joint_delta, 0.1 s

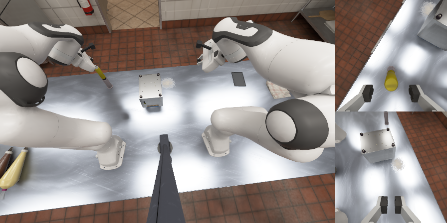R joints -3 -35 5 157 52 57 77, 429 -250 331, 16 63 -76, 97 -25 0, 12. L joints 1 -7 -12 140 38 44 -98, 552 406 265, 24 -40 -88, -86 -51 0, 60. Camera -102 -6 889, 39 -4 -92, -11 -99 0

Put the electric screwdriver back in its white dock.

L497489501493486515516500
